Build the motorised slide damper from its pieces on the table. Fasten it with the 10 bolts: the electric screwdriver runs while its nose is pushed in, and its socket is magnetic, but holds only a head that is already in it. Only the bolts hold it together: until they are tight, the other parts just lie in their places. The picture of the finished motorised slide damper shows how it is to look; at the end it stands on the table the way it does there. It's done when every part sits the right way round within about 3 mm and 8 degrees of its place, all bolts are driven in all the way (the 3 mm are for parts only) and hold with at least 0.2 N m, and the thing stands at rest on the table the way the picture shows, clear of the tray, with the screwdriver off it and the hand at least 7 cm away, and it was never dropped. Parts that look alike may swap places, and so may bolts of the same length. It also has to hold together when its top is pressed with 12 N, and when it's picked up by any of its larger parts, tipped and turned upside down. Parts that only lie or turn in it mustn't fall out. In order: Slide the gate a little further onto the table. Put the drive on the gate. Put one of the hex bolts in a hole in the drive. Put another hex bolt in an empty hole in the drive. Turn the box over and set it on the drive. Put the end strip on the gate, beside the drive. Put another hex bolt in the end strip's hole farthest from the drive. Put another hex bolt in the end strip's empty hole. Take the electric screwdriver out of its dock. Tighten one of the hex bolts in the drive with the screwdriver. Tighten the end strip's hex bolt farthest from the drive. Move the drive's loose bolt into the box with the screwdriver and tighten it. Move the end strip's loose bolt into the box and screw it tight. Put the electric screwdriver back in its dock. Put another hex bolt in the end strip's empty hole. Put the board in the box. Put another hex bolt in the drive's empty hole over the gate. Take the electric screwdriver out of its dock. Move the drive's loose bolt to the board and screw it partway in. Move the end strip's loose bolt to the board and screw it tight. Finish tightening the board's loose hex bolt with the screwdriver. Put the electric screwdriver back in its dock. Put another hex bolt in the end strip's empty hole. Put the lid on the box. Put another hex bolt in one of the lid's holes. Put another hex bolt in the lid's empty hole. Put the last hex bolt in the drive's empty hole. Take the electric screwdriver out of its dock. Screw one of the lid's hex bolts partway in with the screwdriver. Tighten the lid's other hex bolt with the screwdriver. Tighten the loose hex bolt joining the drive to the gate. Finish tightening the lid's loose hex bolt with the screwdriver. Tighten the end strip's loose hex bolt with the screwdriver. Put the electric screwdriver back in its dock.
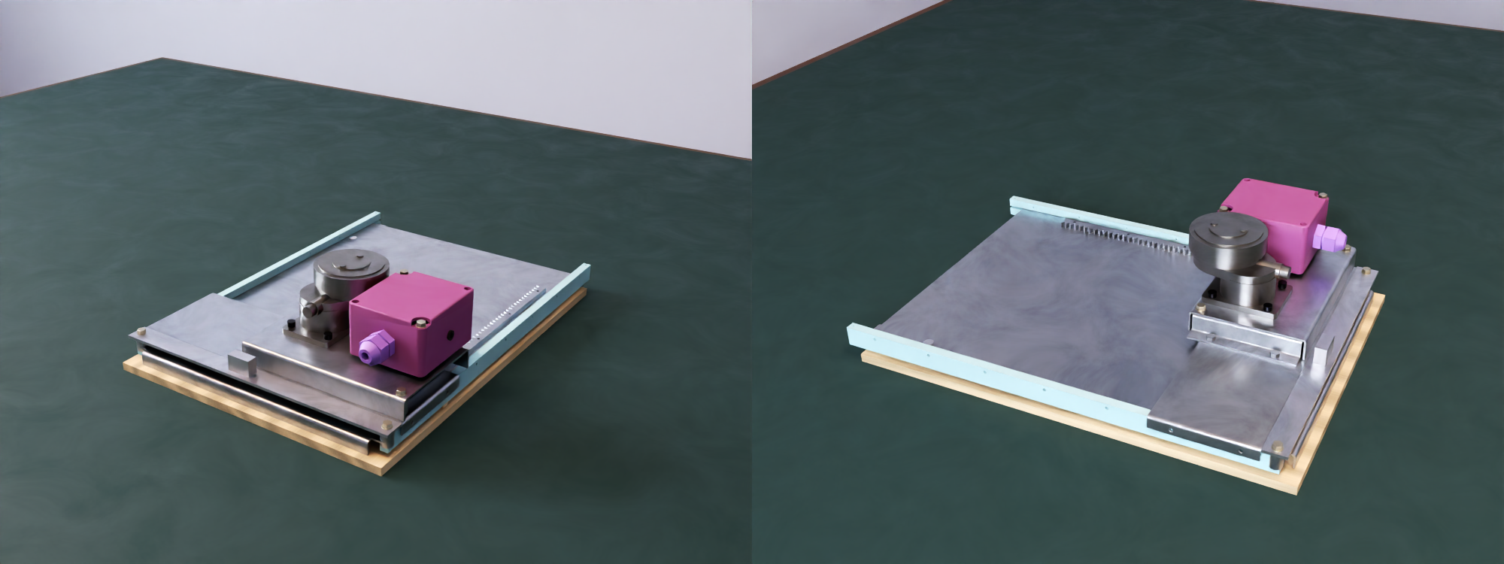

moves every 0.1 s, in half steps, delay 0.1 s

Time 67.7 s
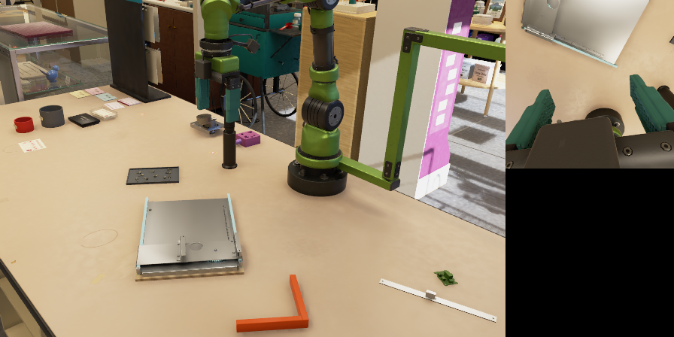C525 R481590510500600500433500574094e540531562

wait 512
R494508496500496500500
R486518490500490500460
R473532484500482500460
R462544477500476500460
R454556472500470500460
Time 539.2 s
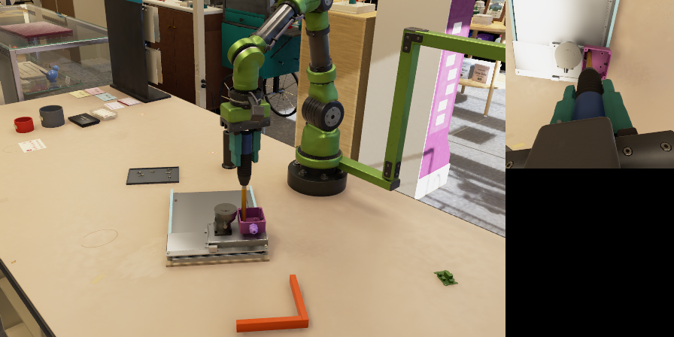C525 R497612495500600501589500545032e536532558

hold
hold
hold
hold
hold
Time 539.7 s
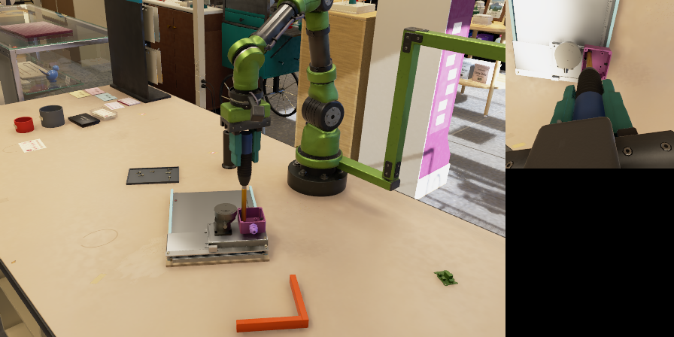C525 R497612495500600501589500545032e536531559

R501508502
hold
hold
hold
R499506503
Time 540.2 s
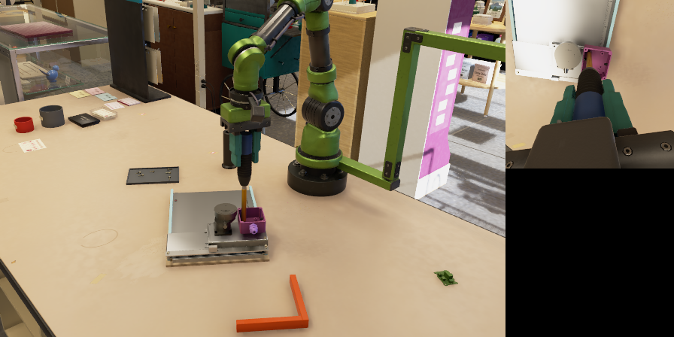C525 R497612495500600501589500545032e536531559

hold
hold
R501508502
hold
hold
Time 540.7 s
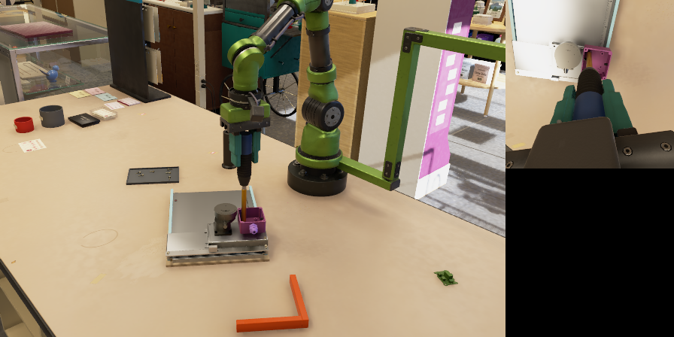C525 R497612496500600500589500545032e536531559

hold
hold
hold
hold
R501508502
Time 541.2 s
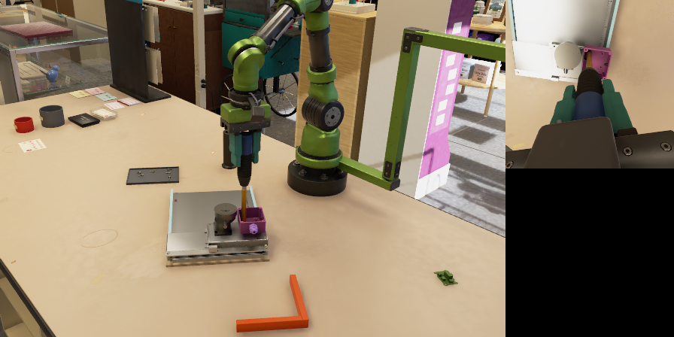C525 R497612496500600500589500545032e536531559

hold
hold
hold
hold
R498508501
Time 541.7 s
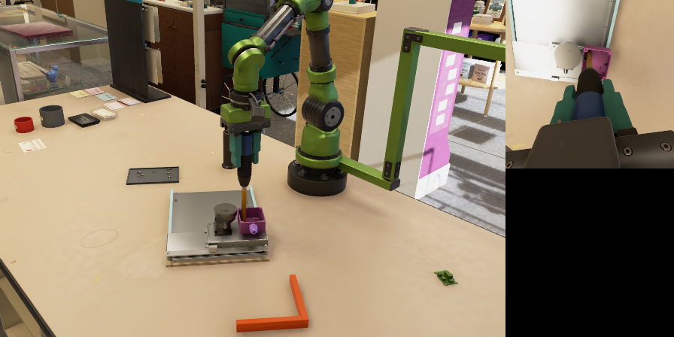C525 R497613496500600500589500545032e536531559

hold
hold
R501508502
hold
hold
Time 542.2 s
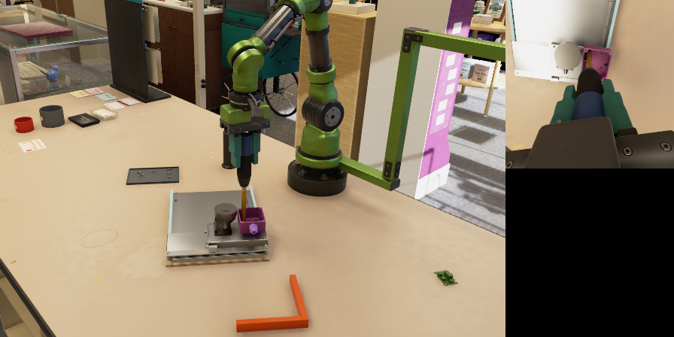C525 R497613495500600501589499545032e536532558

hold
hold
R501508502
hold
hold
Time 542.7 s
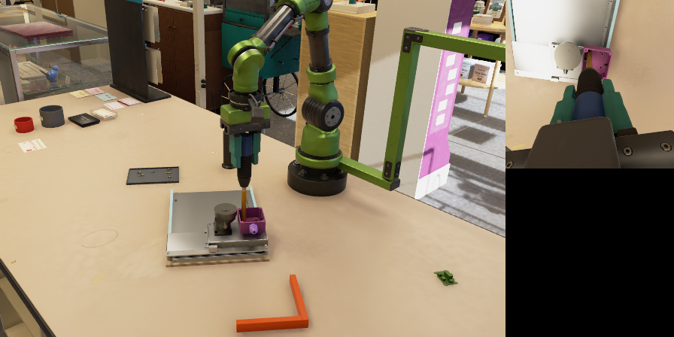C525 R497613495500600501589500545032e536532558

hold
hold
hold
R500508500
hold
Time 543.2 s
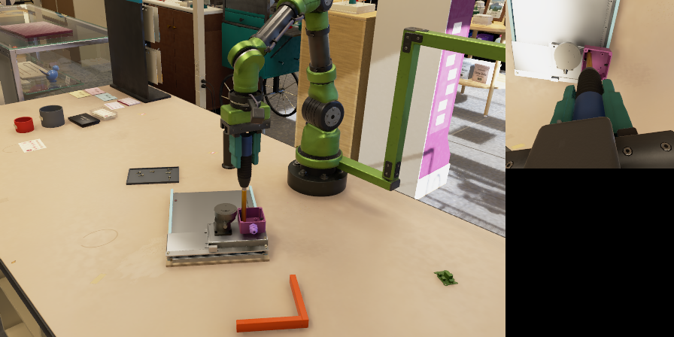C525 R497613495500600501589500545032e536532558

hold
hold
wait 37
R501506502
R501498502
R501488502
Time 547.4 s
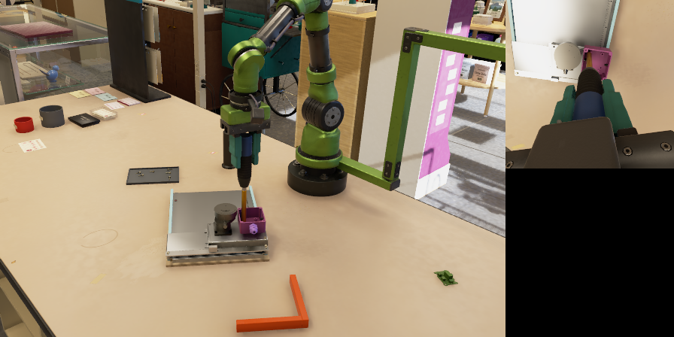C525 R497613495500600501589500545032e536532558

R500472500500498500500
R500450500500496500500
R504454492500482500500
R511470483500462500500
R519480474500446500500
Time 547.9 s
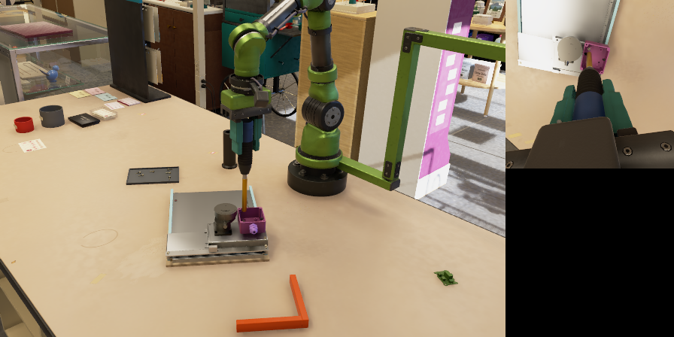C525 R498604494500600500584500554032e538531559

R523484469499434498500
R525488462500428500500
R526492459500426500500
R528494458500426500500
R527498461500426500500
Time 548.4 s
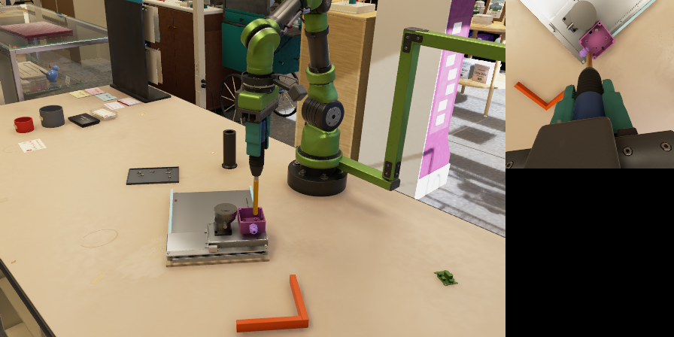C525 R505601485500600501533499594032e535532556

R524502466500432500500
R521506469499442498500
R514514480497460499500
R506520492498478501500
R500514500500490500500
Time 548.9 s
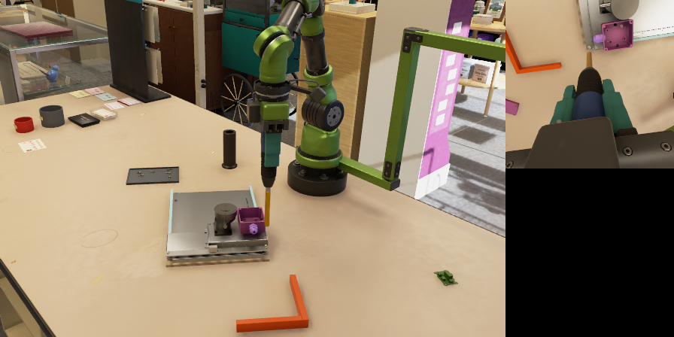C525 R510603477500600500482500598032e531534551

R500504500
hold
hold
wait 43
R500504500500494500500
R501512502500482500500
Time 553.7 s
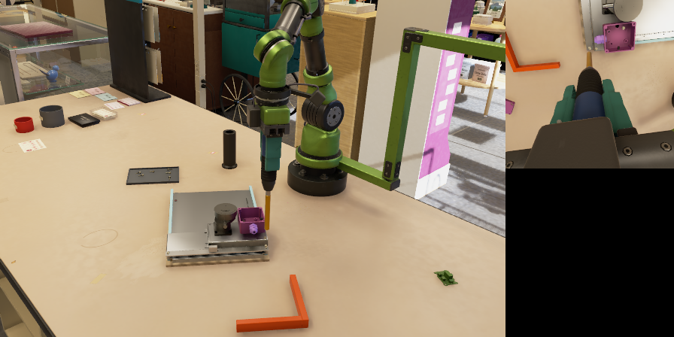C525 R510605477500600500479500598032e531534551

R501516502500474500500
R500516500500470500500
R500516500500470500500
R500518500500470500500
R500522500500478500500
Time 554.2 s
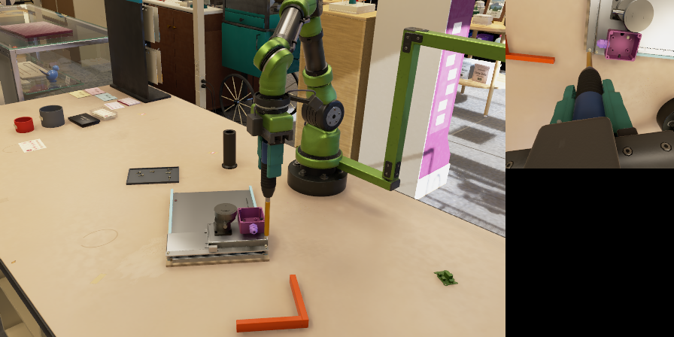C525 R510609477500600500457500590032e530534551

R501524502
R501520502e489504500
R500512500
R498504501
hold
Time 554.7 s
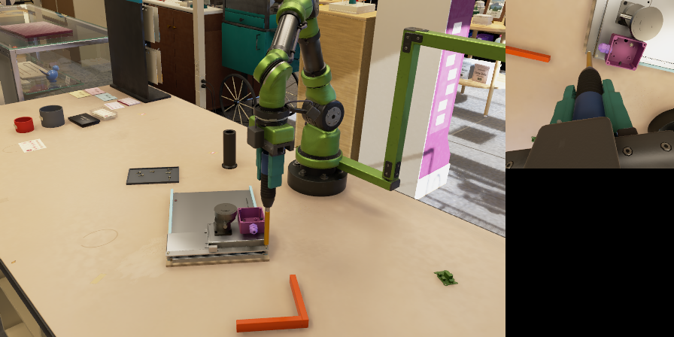C525 R510615478500600500448500586032e527535550

hold
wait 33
R499500498
hold
R499498498
hold
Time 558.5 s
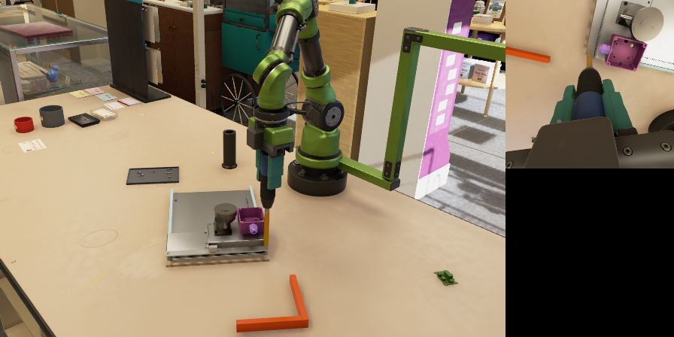C525 R510615477500600500448500586032e527535550

hold
hold
hold
hold
hold
hold
hold
hold
hold
hold
R501498502
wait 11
R499504503
R499508503
R500504500
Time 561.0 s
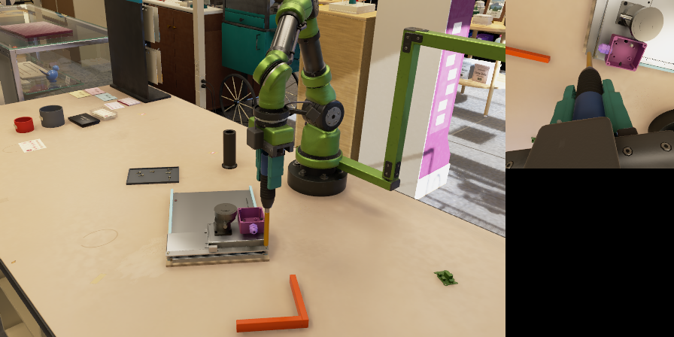C525 R510616478500600500448500586032e527535550

hold
hold
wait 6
R500496500
R500488500
R501480502
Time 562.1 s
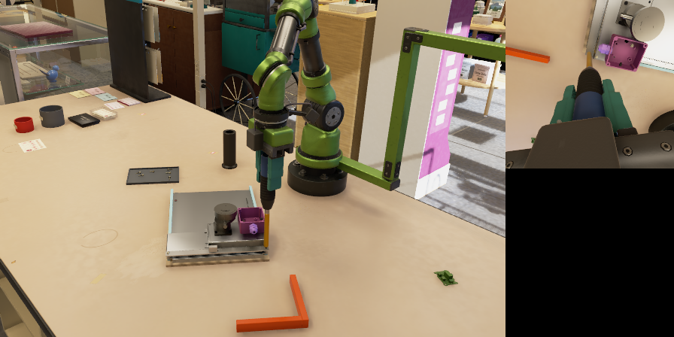C525 R510616478500600500448500586032e527535550

R501474502
R500464500
R500456500
R500464500
hold
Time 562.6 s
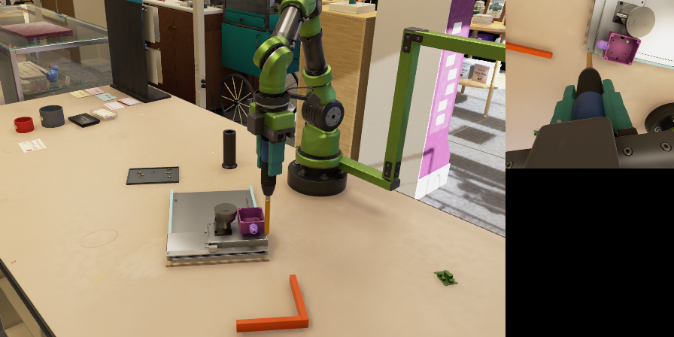C525 R510607478500600500448500586032e529534551

hold
hold
hold
hold
hold
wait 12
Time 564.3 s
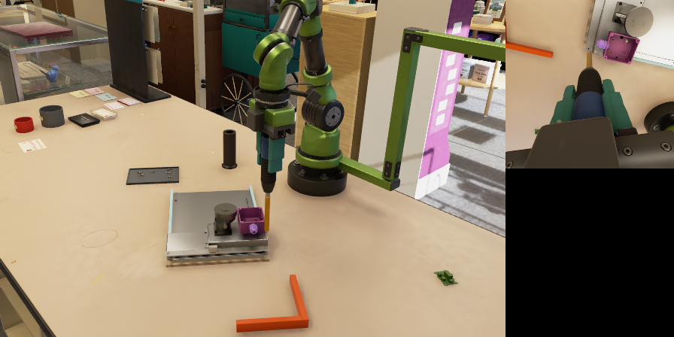C525 R510606478500600500448500586032e530534552

hold
hold
hold
hold
hold
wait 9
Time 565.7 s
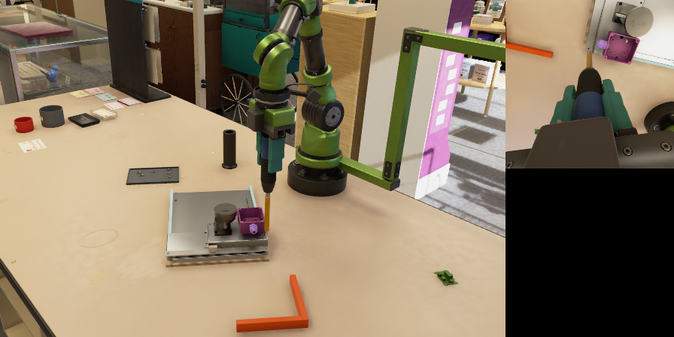C525 R510606478500600500448500586032e530534552

hold
hold
hold
hold
hold
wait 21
